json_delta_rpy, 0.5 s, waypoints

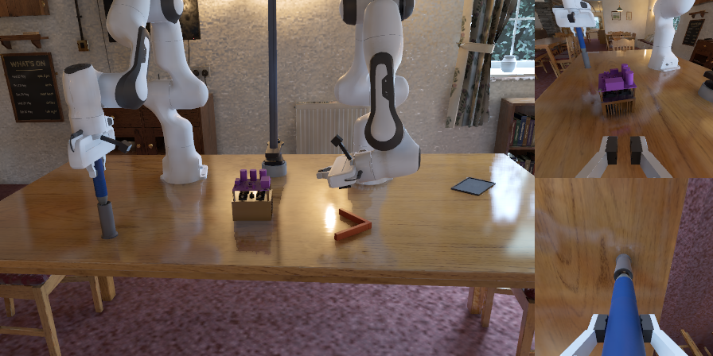R 561 -439 205, 0 2 -100, 100 0 0, 32. L 405 186 141, -17 -96 -22, -98 17 0, 13. Camera 1678 177 585, -93 -12 -34, -11 99 -4

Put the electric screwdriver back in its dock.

{"right": {"position": {"x": 0.0, "y": 0.3, "z": -6.9}, "rotation": {"roll": -0.9, "pitch": 0.5, "yaw": -0.2}, "grip": 0.00}, "left": {"position": {"x": -0.1, "y": -0.7, "z": -0.1}, "rotation": {"roll": 0.3, "pitch": 0.5, "yaw": 0.0}}}
